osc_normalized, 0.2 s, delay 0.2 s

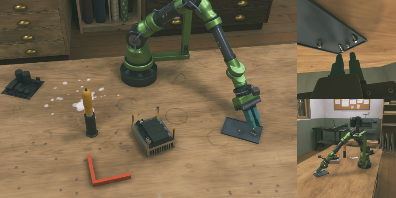R 414 401 47, 59 28 -76, -44 90 0, 16. Camera 1372 -139 1070, -74 10 -66, 13 99 0

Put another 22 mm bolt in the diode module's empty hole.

[-0.010, 0.010, -0.012, 0.000, 0.000, 0.000, 0.67]
